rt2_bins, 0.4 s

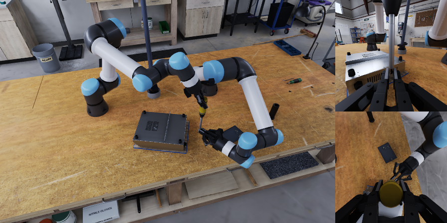R 515 173 314, 9 47 -88, 98 -20 0, 36. L 536 183 107, -85 -52 1, -52 85 0, 8. Camera 1235 -184 999, -71 17 -69, 25 97 -2

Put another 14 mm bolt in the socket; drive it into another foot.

0 124 123 140 128 128 128 177 136 137 126 133 119 128 228
